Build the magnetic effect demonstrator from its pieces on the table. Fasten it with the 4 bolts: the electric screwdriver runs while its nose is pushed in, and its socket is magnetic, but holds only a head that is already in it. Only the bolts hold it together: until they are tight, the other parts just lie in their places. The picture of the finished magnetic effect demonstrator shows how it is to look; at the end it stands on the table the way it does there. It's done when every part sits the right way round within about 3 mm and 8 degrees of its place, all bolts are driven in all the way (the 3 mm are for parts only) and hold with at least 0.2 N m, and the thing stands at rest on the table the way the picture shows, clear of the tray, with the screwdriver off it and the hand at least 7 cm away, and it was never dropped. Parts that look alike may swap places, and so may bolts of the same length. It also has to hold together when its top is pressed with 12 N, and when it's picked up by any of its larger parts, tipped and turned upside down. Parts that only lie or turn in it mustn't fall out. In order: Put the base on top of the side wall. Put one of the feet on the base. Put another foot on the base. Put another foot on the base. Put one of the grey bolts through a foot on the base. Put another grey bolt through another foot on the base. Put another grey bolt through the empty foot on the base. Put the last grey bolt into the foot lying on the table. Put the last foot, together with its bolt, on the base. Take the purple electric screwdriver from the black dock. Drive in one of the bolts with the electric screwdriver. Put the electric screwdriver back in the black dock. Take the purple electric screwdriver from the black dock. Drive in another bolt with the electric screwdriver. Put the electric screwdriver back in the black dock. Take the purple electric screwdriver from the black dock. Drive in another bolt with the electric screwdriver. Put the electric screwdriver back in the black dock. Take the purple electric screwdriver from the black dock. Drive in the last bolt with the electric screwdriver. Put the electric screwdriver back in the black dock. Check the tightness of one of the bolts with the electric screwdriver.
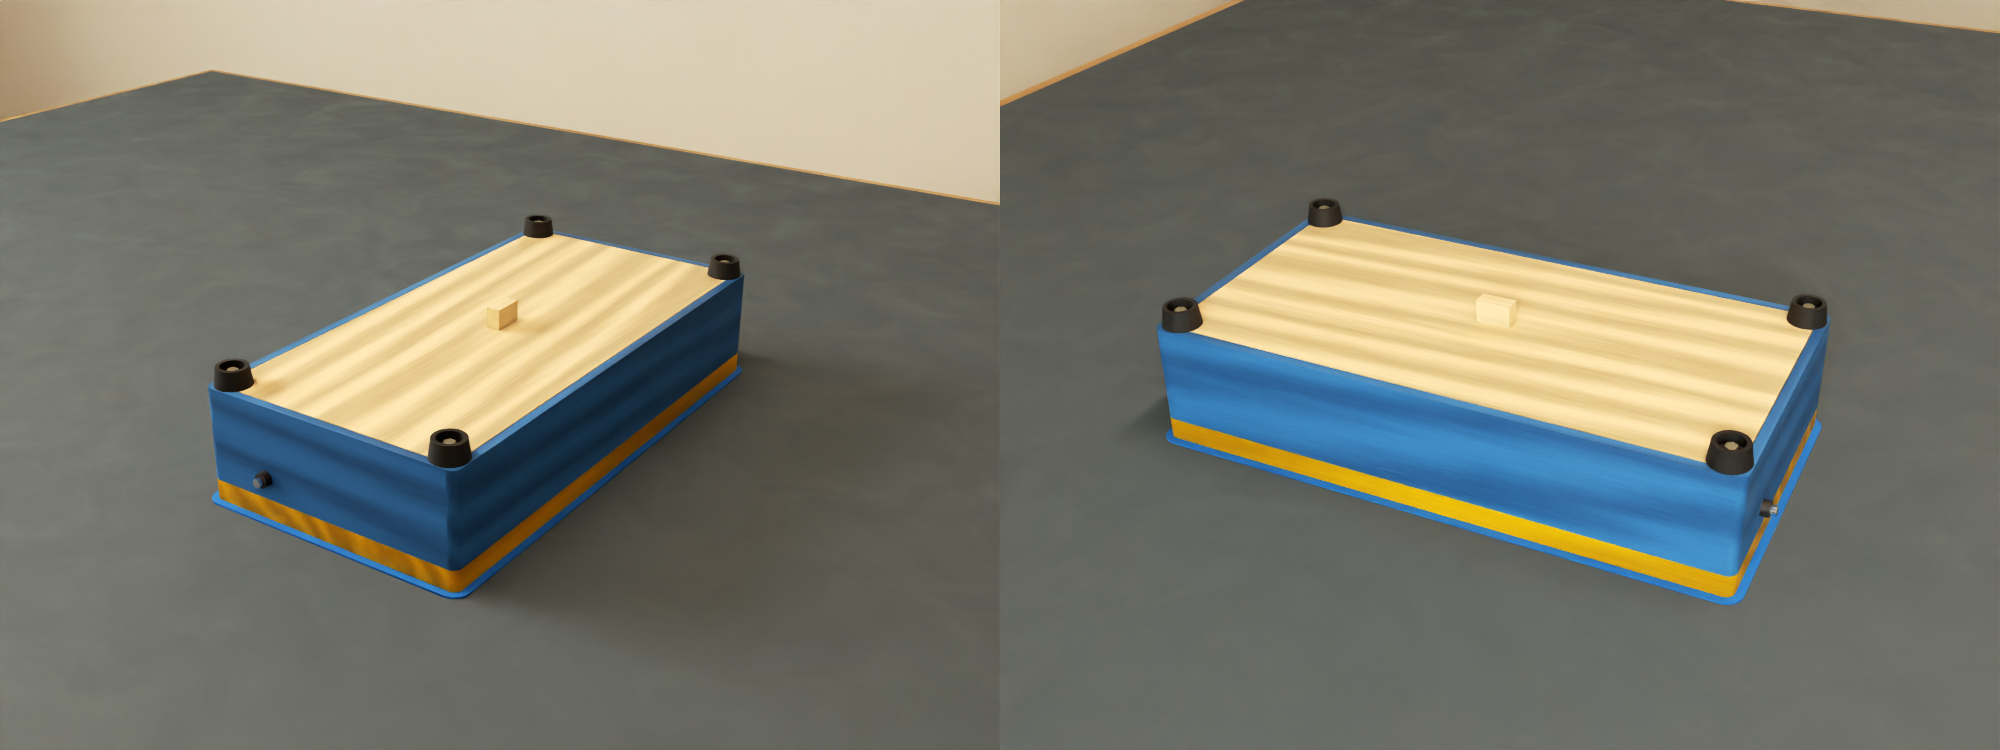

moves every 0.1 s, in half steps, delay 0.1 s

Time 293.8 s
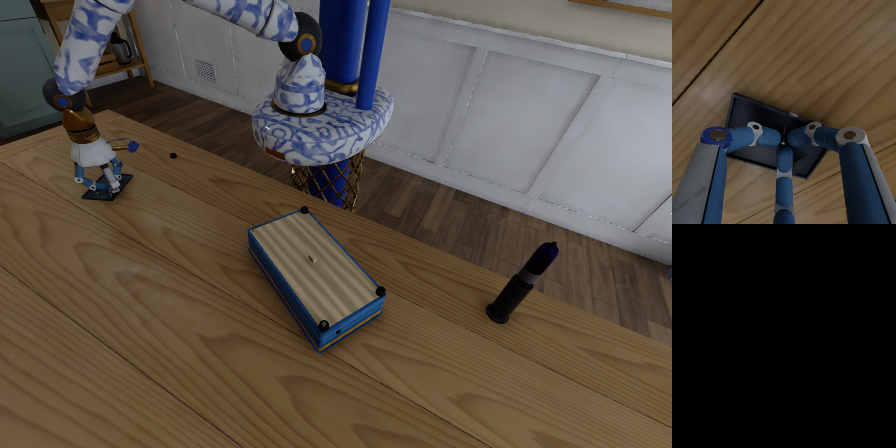C543 R361644424500600500485500401009t500488632i511506632m489506632e412521446

hold
Rt500506497i493496495m507495495
Rm508496495
Rt500506497i492496494m509495494
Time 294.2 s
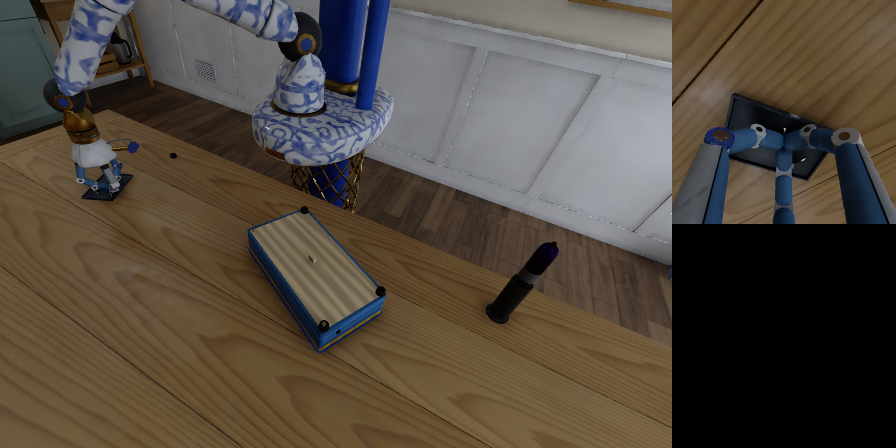C543 R361645424500600500485500401001t500491630i507504630m492504630e412521445

hold
hold
R500502498
hold
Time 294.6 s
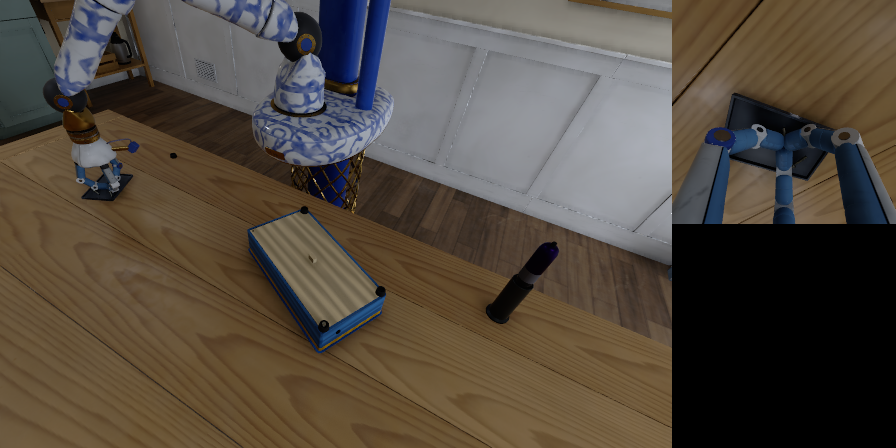C543 R361645424500600500485500401001t500492630i507504630m493504630e412521445

hold
hold
Ri491496494
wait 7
Rm509496493
hold
hold
hold
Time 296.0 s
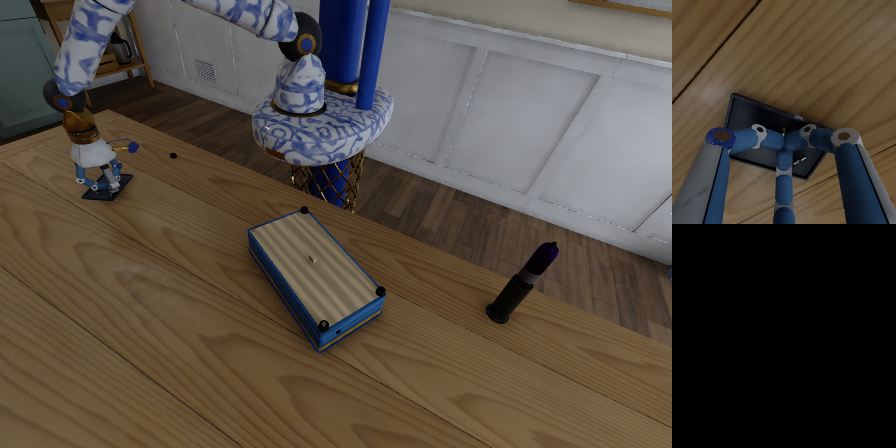C543 R361645424500600500485500401001t500492631i507504630m493505630e412521445

hold
hold
hold
hold
Rm510496493
hold
hold
hold
hold
hold
hold
hold
hold
hold
Ri491497494
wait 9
R500500500
R500486500
R504468498500506500500
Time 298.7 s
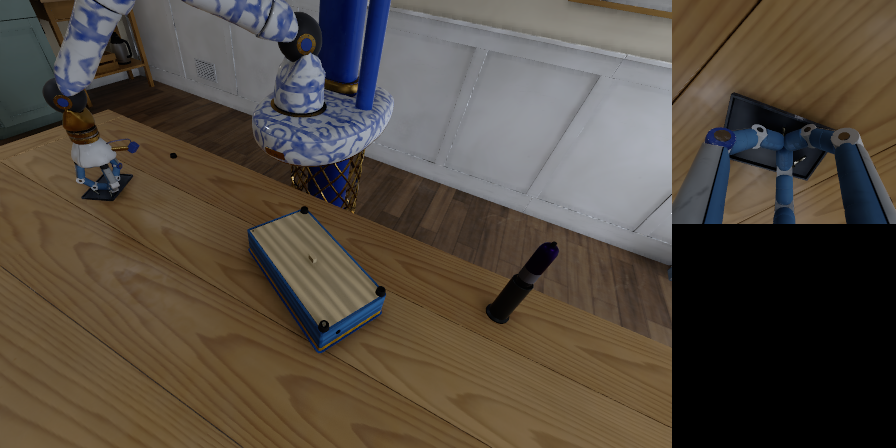C543 R361644424500600500485500401001t500492631i507504631m493505630e412520446

R517450494500518500500i490497493
R530442487500528500500m510495492
R538442482500534500500
R540444480500538500500
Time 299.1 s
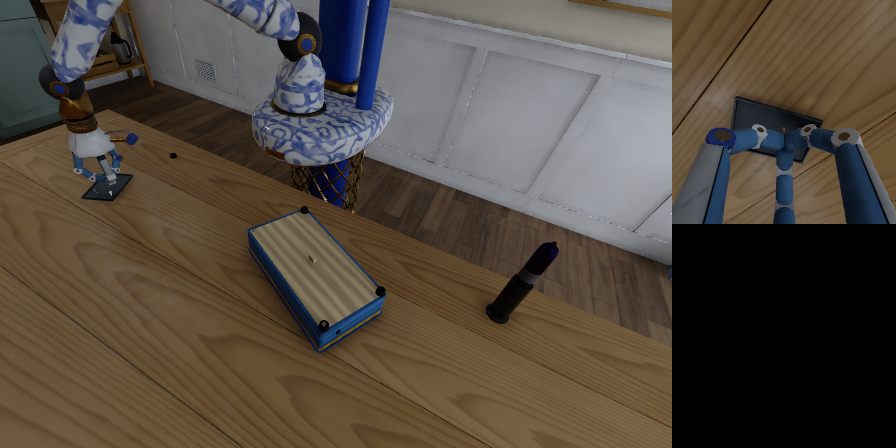C543 R365634422500600500470499404001t500492631i507504631m493505630e419510444

R540448480500540498500
R542452480500540498500
R544458480500538498500
R548464481502538498500
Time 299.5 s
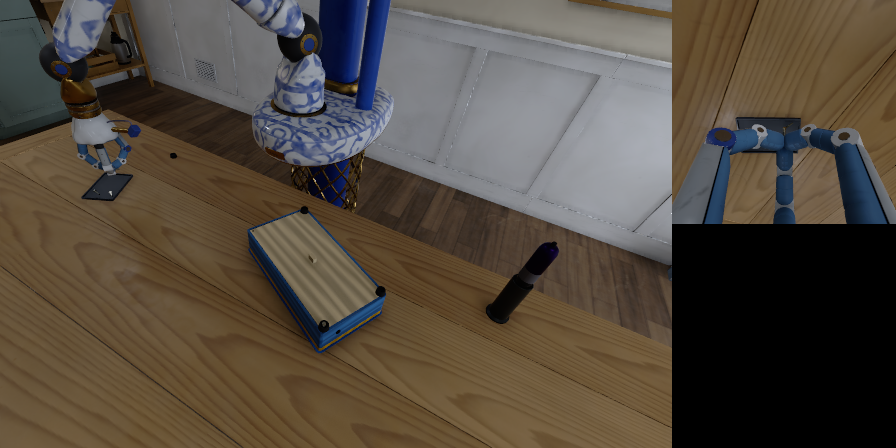C543 R374623418500600499444499417001t500492631i507504631m493505630e428500440

R548472479502538498500
R553476477500538500500
R555484476500538500500
R557490476500538498500
